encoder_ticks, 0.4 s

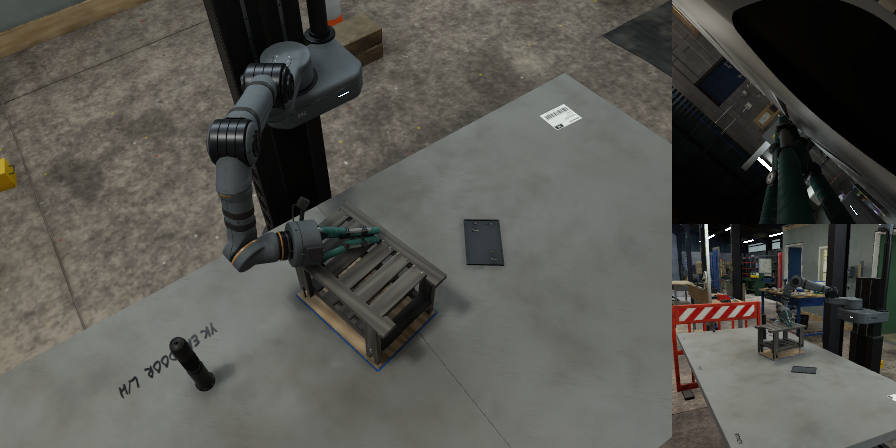R joints 42 -3 65 94 32 100 -102, 557 -71 223, 26 93 -26, -7 -25 -97, 9. Torso joints 801. Base. Camera 1176 -459 1242, -54 26 -80, 53 84 -8
2524,2009,2793,3122,2416,3190,883,9,801,0,0,2048

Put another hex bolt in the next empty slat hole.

2525,2008,2798,3118,2413,3196,881,14,801,0,0,2048
